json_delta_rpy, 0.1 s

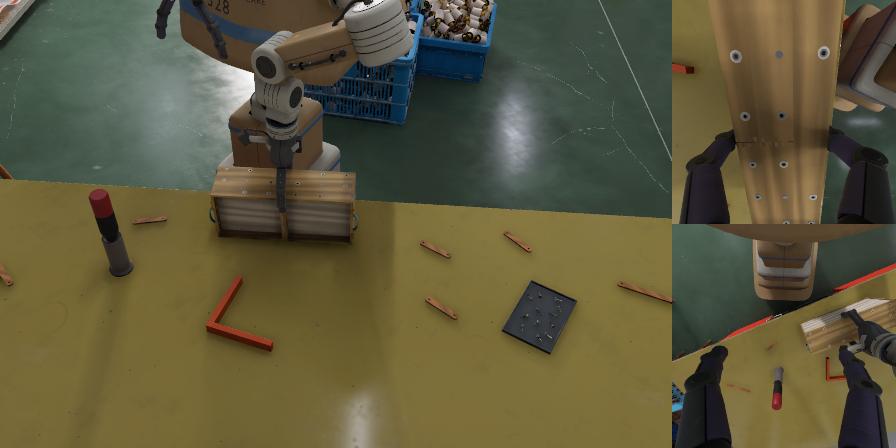R 284 9 1133, 0 0 -100, 0 100 0, 126, tips 0 -74 146, 0 74 147. L 311 227 872, 0 0 -100, -91 -42 0, 80, tips 0 46 146, 0 -51 147. Base. Camera 1164 809 1781, -63 -34 -70, -49 87 1

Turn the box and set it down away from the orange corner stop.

{"left": {"position": {"x": 0.8, "y": -0.8, "z": -0.3}, "grip": 0.52, "index": {"index_x": 0.0, "index_y": 1.0, "index_z": 0.0}}}
